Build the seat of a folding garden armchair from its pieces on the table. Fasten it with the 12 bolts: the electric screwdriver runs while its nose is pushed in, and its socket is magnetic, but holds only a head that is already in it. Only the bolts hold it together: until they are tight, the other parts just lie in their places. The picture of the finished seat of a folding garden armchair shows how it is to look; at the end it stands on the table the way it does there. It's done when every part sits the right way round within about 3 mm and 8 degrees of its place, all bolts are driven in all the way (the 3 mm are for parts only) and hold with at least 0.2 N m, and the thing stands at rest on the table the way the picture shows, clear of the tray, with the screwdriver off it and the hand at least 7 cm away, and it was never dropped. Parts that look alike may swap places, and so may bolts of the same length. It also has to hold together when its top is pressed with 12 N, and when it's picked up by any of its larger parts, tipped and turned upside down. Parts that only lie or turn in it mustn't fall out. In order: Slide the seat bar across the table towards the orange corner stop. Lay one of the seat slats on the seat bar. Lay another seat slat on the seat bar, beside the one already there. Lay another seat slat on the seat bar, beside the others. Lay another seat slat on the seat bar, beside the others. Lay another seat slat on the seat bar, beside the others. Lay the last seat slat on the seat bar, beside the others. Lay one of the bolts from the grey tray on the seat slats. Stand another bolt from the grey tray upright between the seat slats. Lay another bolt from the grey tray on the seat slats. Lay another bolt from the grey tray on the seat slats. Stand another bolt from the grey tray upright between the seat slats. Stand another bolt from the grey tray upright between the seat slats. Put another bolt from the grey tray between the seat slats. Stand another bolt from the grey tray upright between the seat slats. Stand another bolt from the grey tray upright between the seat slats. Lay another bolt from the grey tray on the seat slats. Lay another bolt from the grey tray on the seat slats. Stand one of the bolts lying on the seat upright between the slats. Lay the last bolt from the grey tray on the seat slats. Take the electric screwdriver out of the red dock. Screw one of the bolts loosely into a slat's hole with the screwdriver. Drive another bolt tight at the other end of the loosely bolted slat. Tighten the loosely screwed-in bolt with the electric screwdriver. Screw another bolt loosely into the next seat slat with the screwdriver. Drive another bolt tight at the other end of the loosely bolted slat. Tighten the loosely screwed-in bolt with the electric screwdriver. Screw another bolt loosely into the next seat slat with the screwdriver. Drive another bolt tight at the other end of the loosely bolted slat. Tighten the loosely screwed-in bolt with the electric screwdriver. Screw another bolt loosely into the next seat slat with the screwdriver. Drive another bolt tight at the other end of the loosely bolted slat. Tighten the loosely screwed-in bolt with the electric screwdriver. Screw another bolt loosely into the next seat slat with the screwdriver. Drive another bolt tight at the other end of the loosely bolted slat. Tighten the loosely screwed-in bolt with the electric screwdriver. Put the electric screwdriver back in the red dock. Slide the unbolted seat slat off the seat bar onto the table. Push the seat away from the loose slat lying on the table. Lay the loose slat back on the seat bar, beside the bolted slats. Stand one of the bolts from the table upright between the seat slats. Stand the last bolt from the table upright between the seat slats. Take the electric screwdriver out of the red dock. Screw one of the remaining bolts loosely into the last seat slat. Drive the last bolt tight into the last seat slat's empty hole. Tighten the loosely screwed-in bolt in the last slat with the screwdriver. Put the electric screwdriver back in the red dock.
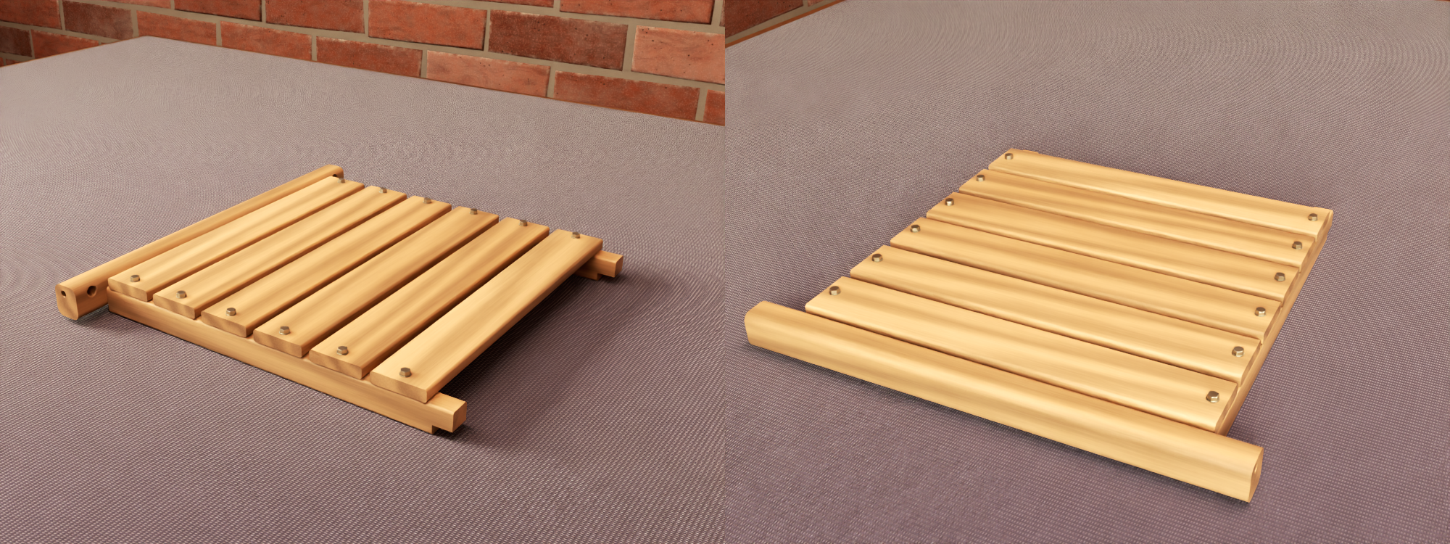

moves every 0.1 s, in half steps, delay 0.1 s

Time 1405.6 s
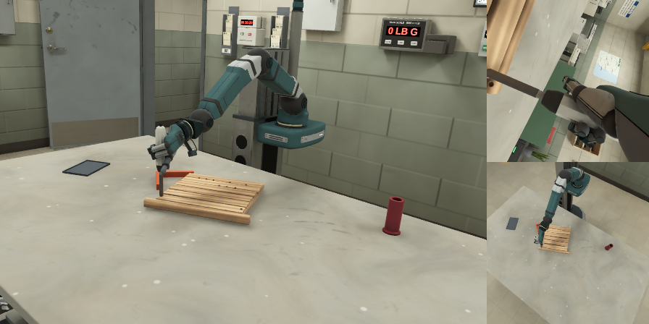C517 R440588536411536472526489404000t564596579i521532568m504534561e521525642

hold
hold
hold
hold
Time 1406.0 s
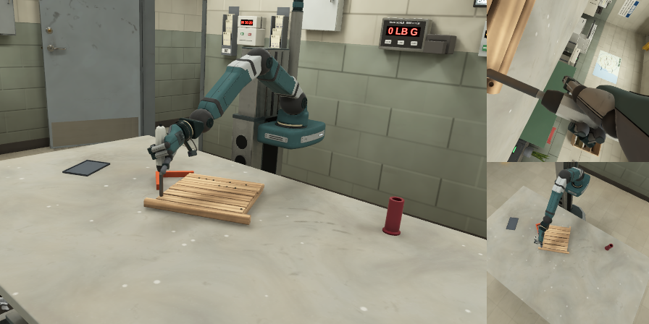C517 R440588536411536472526489404000t564596579i521532568m504534561e521525642

hold
hold
hold
hold
hold
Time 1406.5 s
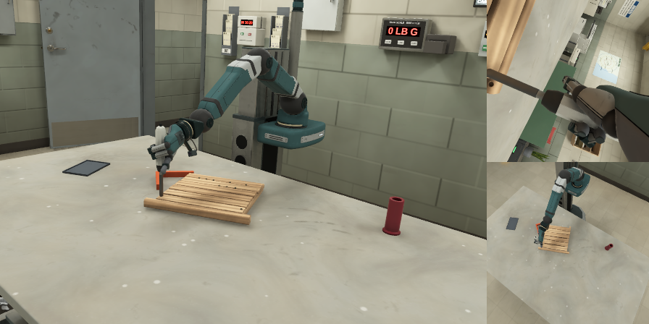C517 R440588536411536472526489404000t564596579i521532568m504534561e521525642

hold
hold
hold
hold
